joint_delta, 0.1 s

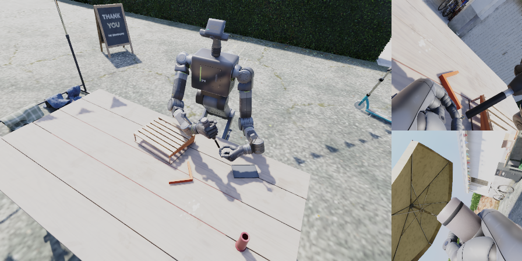R joints 45 -7 -45 66 149 -34 -9, 486 224 312, -42 75 51, 90 43 10, 0, tips 35 63 103, 20 36 70, 6 34 70, -9 30 66, -21 29 65. L joints 15 14 25 90 82 -86 25, 471 242 116, -6 -99 -13, -97 3 23, 0, tips 18 -41 106, 19 -53 107, 7 -45 63, -10 -43 56, -22 -41 51. Torso joints 269. Base. Camera 1292 431 948, -70 -29 -65, -42 90 5

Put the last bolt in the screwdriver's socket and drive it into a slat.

R502502497502499503503500t498503498i502510485m500509489r498513485l499510482 L501499498502498501503501t500496498i501506497r500500500l501500501 B500500500
